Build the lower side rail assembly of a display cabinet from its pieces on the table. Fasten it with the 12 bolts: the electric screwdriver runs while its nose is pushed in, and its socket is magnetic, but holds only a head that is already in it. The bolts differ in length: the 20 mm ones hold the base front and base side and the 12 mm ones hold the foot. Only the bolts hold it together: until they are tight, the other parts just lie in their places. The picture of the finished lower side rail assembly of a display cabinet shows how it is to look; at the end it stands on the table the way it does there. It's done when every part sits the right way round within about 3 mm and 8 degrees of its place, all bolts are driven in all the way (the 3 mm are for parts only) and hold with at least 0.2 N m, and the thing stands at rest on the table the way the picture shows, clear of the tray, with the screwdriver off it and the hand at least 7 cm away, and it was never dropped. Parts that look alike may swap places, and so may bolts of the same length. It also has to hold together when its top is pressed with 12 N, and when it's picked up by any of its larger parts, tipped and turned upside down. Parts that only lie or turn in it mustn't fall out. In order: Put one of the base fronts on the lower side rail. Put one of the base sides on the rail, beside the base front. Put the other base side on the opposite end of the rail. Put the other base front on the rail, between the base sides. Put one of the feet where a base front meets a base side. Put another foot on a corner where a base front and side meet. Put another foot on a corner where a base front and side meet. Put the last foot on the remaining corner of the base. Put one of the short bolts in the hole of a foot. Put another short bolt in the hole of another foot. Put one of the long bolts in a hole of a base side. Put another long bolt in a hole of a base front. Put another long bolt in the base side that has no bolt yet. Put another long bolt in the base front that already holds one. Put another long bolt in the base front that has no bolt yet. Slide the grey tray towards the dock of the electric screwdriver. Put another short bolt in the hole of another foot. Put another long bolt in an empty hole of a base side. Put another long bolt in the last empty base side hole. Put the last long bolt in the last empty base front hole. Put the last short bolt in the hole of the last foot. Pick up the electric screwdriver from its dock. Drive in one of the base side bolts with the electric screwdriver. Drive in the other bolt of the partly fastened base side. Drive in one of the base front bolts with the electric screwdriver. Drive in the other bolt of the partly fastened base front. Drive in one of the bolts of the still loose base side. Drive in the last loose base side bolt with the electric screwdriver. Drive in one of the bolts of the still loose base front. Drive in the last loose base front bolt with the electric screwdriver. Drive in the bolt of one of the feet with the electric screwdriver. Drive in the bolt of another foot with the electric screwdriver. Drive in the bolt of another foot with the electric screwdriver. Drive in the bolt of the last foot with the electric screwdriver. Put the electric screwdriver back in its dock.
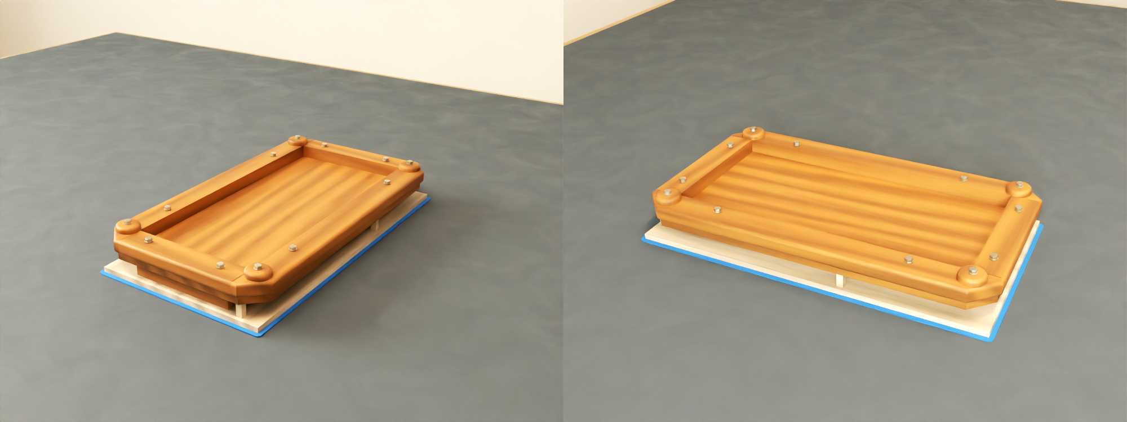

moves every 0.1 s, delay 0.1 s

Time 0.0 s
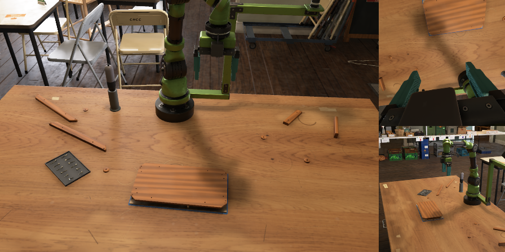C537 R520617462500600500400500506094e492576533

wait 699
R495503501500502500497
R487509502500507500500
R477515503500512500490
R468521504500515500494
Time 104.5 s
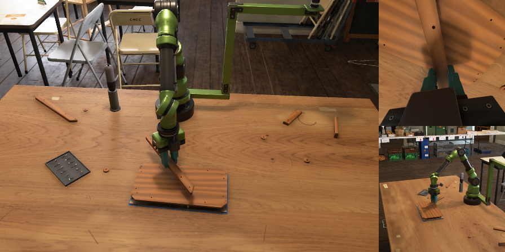C537 R487692450500600500418500442025e484584509

R515499503500468500500
R514499503500468499500
R514500503500469499500
R512502503500473500500
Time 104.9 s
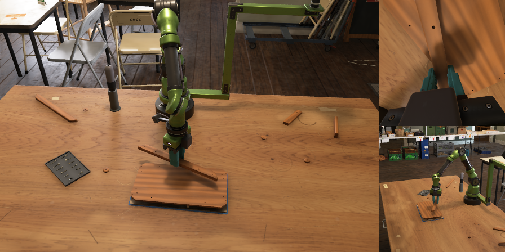C537 R494691452500600500462500408025e483583510

R509507502500480500500
R507511501500486500500
R503512500
R501511500
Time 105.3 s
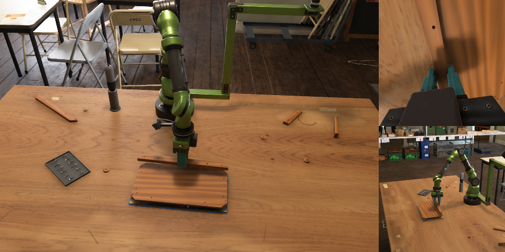C537 R498695452500600500489500401025e483585507

R500508500500500500500
R500504500
hold
hold
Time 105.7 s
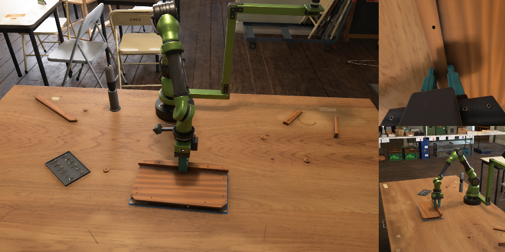C537 R498698452499600500489500401025e483586505

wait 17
R500501500
hold
R500502500
R500502500
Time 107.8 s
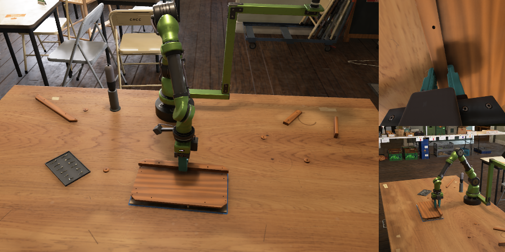C537 R498698452500600500489500401025e483586505

R500502500
R500502500
R500502500
hold
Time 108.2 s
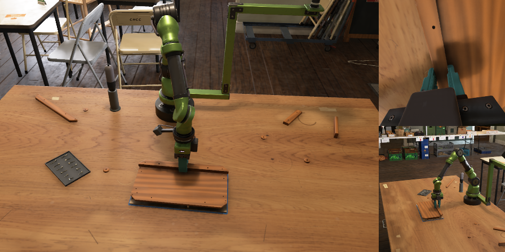C537 R498699452500600500489500401025e483586505

R500501500
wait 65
R500501500500500500514
R500501500500500500511
hold
hold
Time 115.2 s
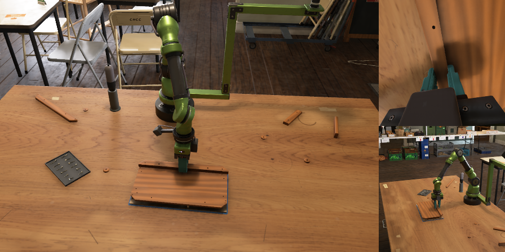C537 R498699452500600500489500401025e483586505

hold
hold
hold
R501492501
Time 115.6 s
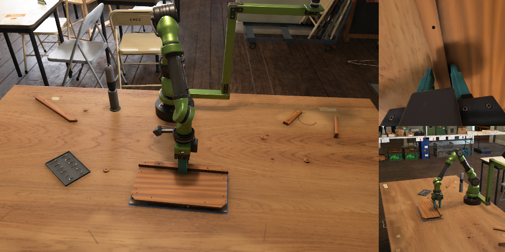C537 R498700452500600500489500401036e483586504

R503482502500499500500
R514483509500497500500
R529492519500494500504
R539499526500491500500
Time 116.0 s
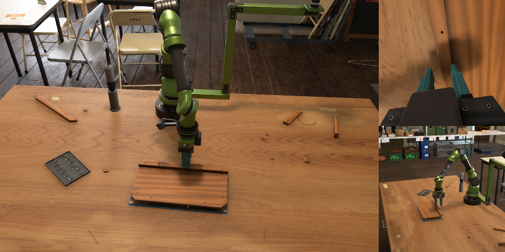C537 R502694456500600500492500400036e484584509

R543500529500490500500
R544501530500490500500
R544502529500490500505
R544502529500490500500
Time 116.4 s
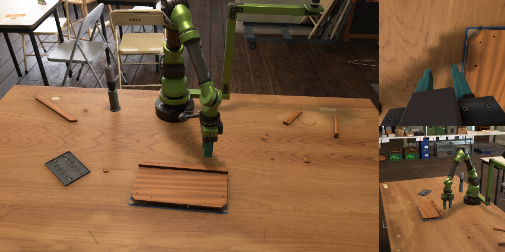C537 R521694469499600500508500400042e490581514

R545501529501490499497
R545501529501490499500
R544502529500490500500
R544502529500490500500
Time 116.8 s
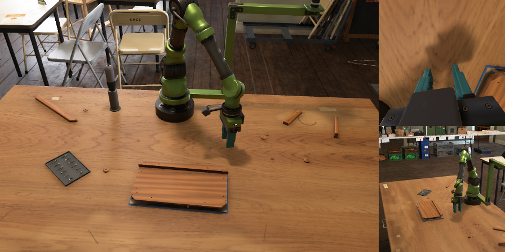C537 R543695484499600500525500403038e499581516

R544502529500490500500
R544502529500490499500
R544503529500490499500
R545503529501490500500
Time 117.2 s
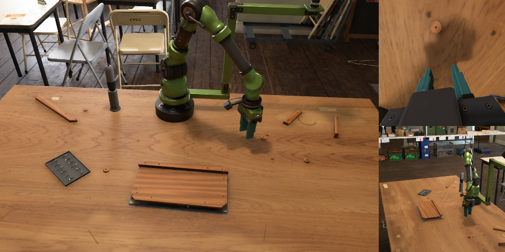C537 R560696496500600499538500408038e506583515

R545502529501490500504
R544502529500490499500
R544502529500490499500
R544501529500490500500
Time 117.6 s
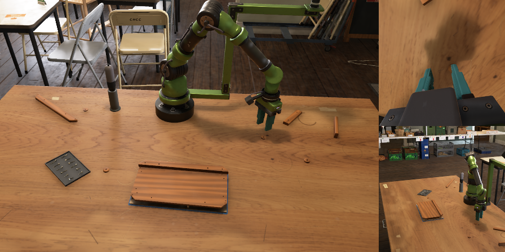C537 R579697510499600500552500415041e519589514

R544501529500490500500
R544501529500490499500e528522498
R544501529500490499500e528527492
R540501526500491499500e527529493
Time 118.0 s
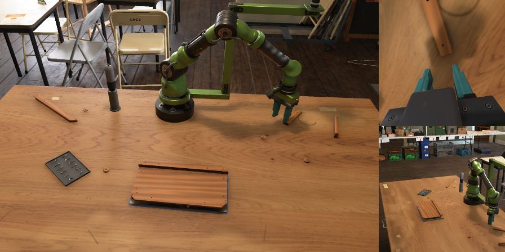C537 R601697525499600500566500425042e536600514

R535502523500492499503e524528497
R526501517500494500500
R516501511500496500500e512514501
R509500506500498499494
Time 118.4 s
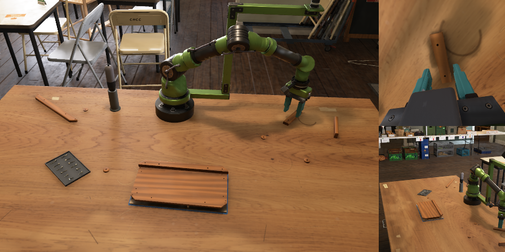C537 R613698533499600500573500432045e544610515

R505500502e502506496
R503500501
R501500500500500500504
hold
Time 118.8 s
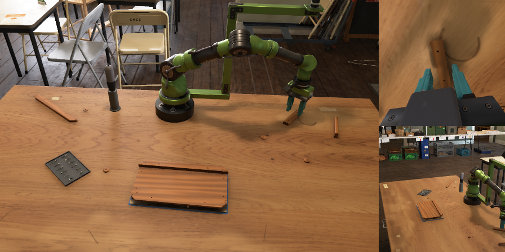C537 R614698534500600500573500432039e545612514

hold
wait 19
R500503500
R500509500e502507495
R500513500
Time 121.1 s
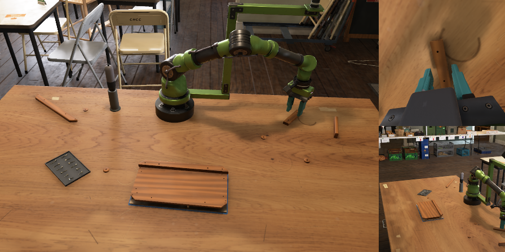C537 R614700534500600500573500432039e546613513

R500515499e503513491
R500514500
R499510500e501511492
R500505500
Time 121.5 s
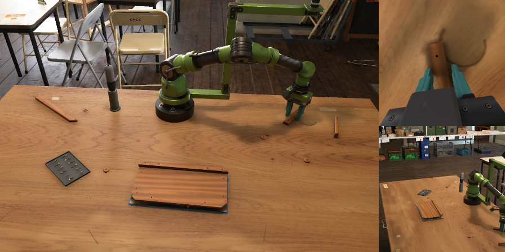C537 R614705534500600500573500432039e547618510

R500503500
hold
R500500500
R500500500500500500461
hold
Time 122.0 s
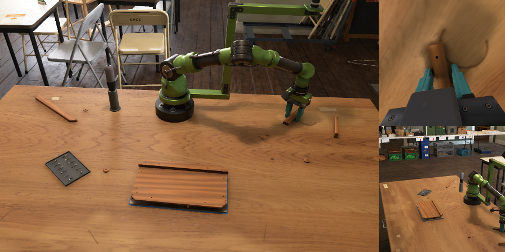C537 R614706534500600500573500432039e547619509

hold
hold
hold
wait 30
R500497500
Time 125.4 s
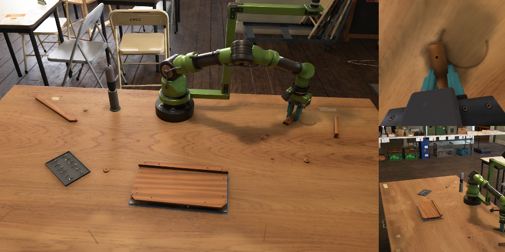C537 R614706534500600500573500432024e547619509

R500488500
R499478498
R493471493500498500500
R486470485500497500500
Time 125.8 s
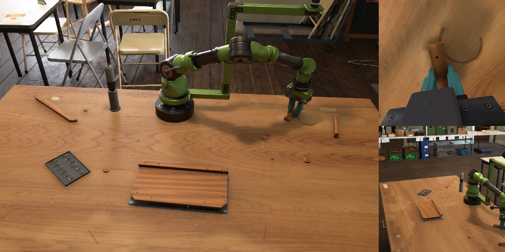C537 R614699533500600500574500432024e545616510

R477481473500496501500
R471494464500494501500
R468499461500493500500e468490476
R466500462500493500500
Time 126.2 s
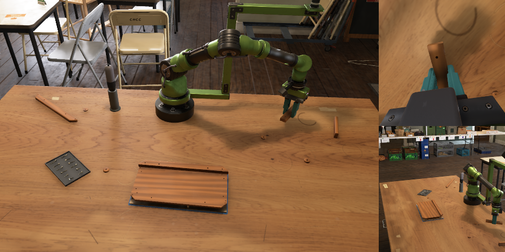C537 R601692518500600500580500440025e531607501

R466500461500493501500
R467500460500493501500
R467500461500493500500
R467499462500493500500
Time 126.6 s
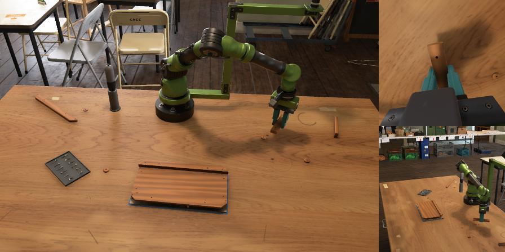C537 R587692500500600500586500449025e516603494

R467499461500493501500e468497489
R467499460500493501500
R467499461500493500500
R467499462500493500500
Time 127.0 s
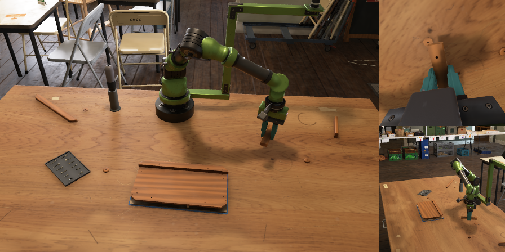C537 R574692484500600500590500457024e506602490

R467499461500493500500
R467499460499493500500
R467500460499493500500e476505494
R467500461500493501500
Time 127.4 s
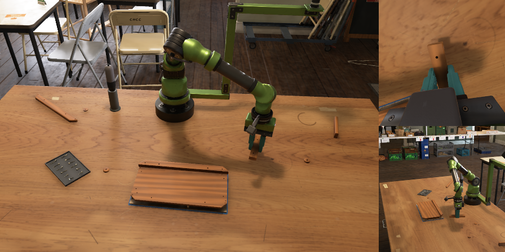C537 R558692464500600499595500469024e491602487

R467500461500493501500
R467500461500493500500
R467500461500493500500
R468500462499493500500
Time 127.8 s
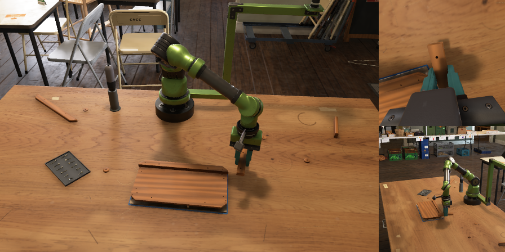C537 R545691448500600500598500478024e484604485

R470500464499494500500
R472502467500494500500
R479507475500495500500e492513492
R487511484
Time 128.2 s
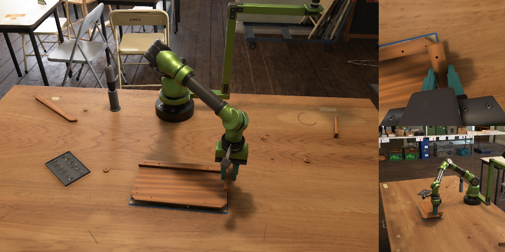C537 R532693432500600500599500488024e478610481

R495512492
R499511498
R500508500
R500505500500499500500
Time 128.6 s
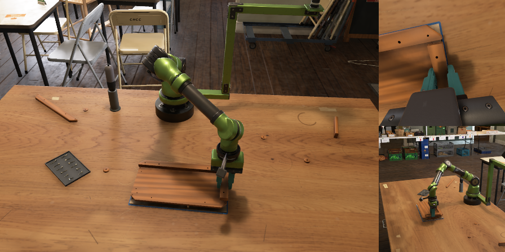C537 R531697430500600499599500488024e478613480

hold
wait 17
R500501500
R500502501
R500503501
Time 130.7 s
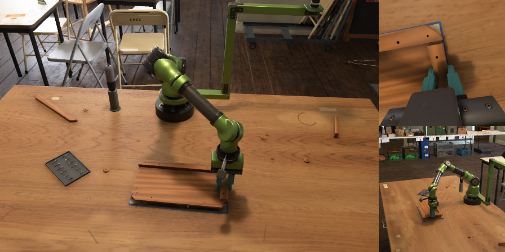C537 R531698430500600500599500489024e478613479

hold
R500502501
hold
R500502502
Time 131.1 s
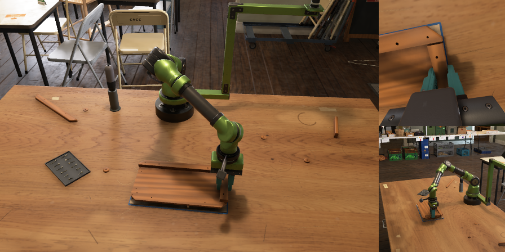C537 R531699430500600500599500489024e478613479

hold
R500502502
hold
R500502502
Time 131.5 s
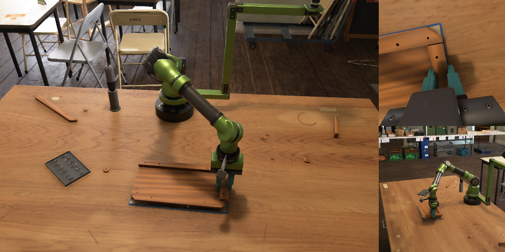C537 R531699430500600499599500489024e477613480

hold
hold
hold
hold
hold
hold
hold
hold
hold
hold
hold
hold
hold
hold
hold
hold
hold
hold
hold
R500500500
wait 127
R500500500499500500514
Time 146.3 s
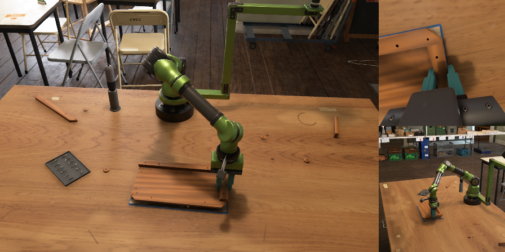C537 R531699431500600500599500489024e477613479

R500500500499500500512
hold
hold
hold
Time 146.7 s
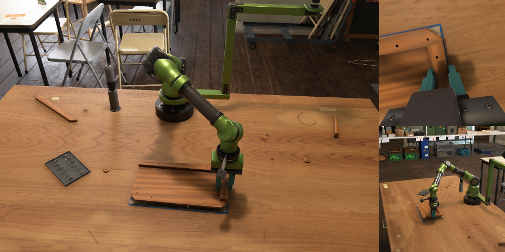C537 R531699431500600499599500489039e477613480

hold
R500497501
R501487502500501501500
R507481505500506501500
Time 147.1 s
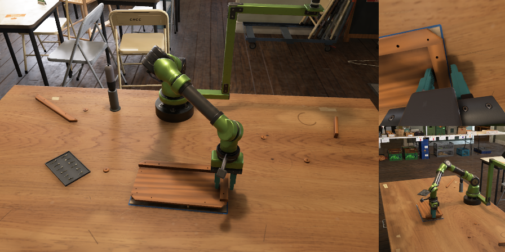C537 R531697431500600499599500489036e478611481

R520487513499516502500
R532495521498526503503e523492502
R538498525498531504500
R540499527498532505500
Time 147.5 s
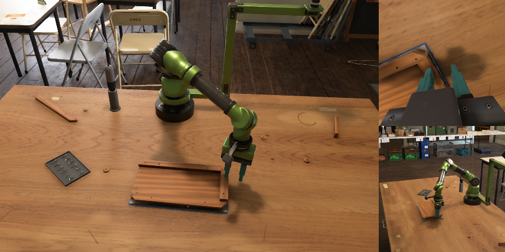C537 R541693438496600497592503461036e483608482

R540500528498533505495
R540501528499533505494
R541501529500533505500
R542501529500533505497e537511502
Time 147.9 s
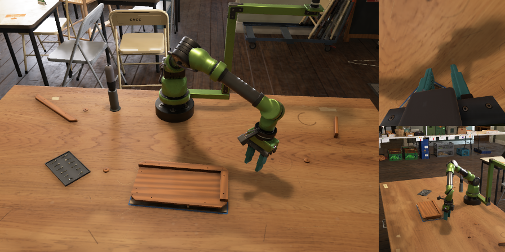C537 R561693453486599500556508417033e505608485

R541501530501533505500
R541501530502533504500
R541501530502533504500
R542501530502533504500
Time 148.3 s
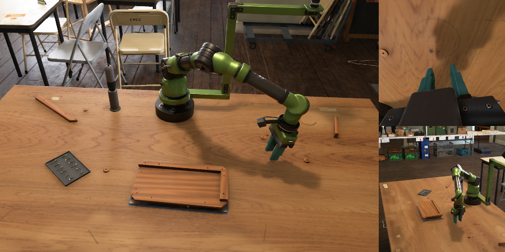C537 R577694465482598510514512402033e517612486

R542501529503533504503
R542501529504533503500
R543501529504532502500
R544502529504532502497
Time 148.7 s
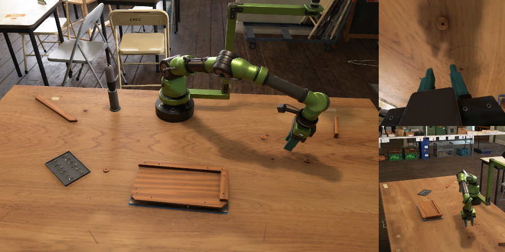C537 R598694480485596525458517411033e535623493

R544501530505533502500
R545500530505533501500
R546500529505533500500
R546501529505533499500e514516510
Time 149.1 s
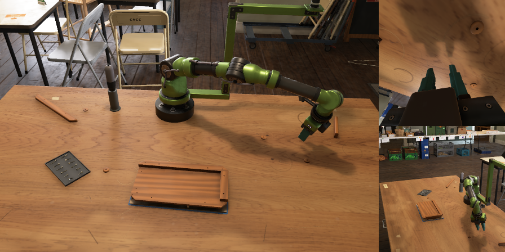C537 R615694493496593536423520439030e544630498

R546500528505533498500
R546500527504533498500
R547500526504533497500
R545500525504532496500
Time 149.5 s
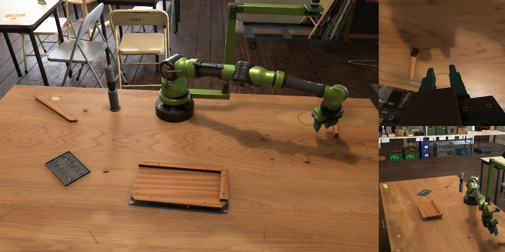C537 R635695506516591539404523486030e550636504

R540499521503528496500
R534499517503523497500
R523499511502516498500
R514499506501510498500
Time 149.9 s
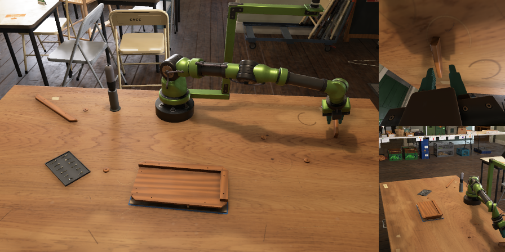C537 R651695516535588534407526527030e555638512

R508499502500505498500
R504500501500502499500
hold
hold
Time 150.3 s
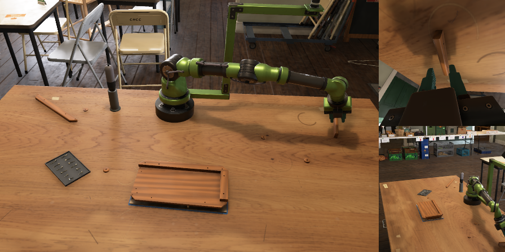C537 R654695517538587532409527532030e556638513

hold
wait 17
R501504500
R501509501499500500500
R501513502
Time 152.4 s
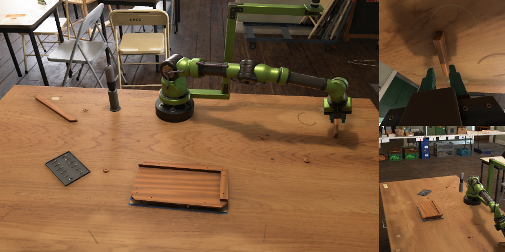C537 R654696517538587532409528531030e556639513

R502515501e502513499
R502513501
R500509499
R500505500
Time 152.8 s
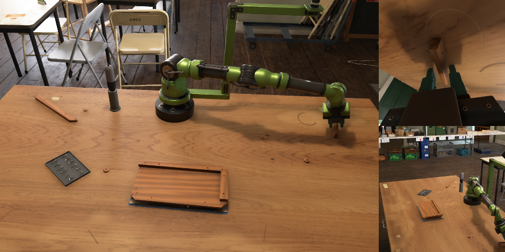C537 R654702517538587532409528531030e557643512

hold
hold
R500499500500500500484
hold
hold
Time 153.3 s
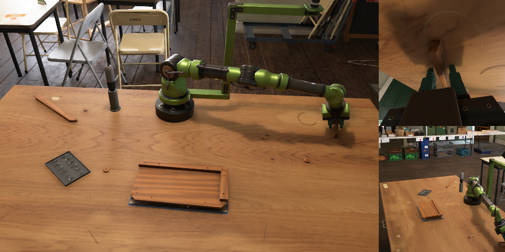C537 R654702517538587532409528531030e557643512

hold
hold
R500501500500500500497
hold
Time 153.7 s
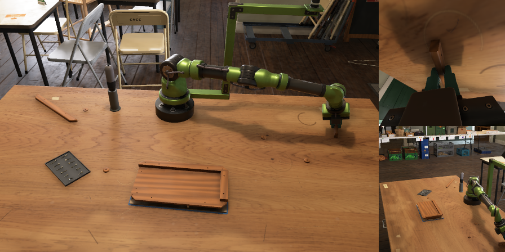C537 R654702517538587532409528531013e557643512

hold
hold
R500500500
hold
R500500500500500500504
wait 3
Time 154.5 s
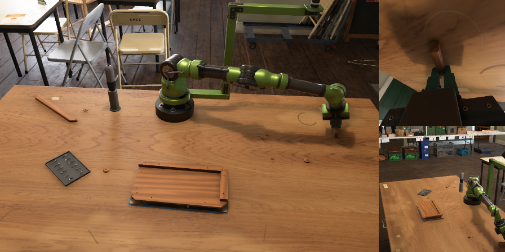C537 R654702517538587532409528531013e557643512

R498500501501500501503
R493500503502500504497
R489500504502500507500
R487500505502500507496
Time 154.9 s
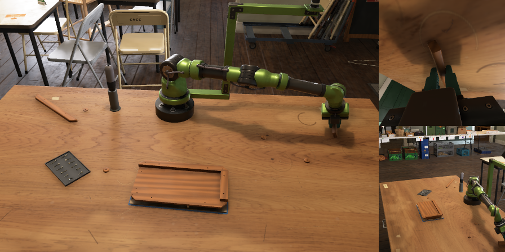C537 R652702518533588533408522532014e557643513

R487500505503500507500
R486500505503500508500
R487501506503500508500
R487501506503500507500
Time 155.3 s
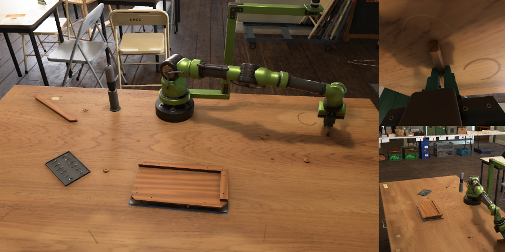C537 R646702521523590537406510533013e557642513

R487501504502499507487e499502498
R489500503502499506500
R492500502502500505500
hold
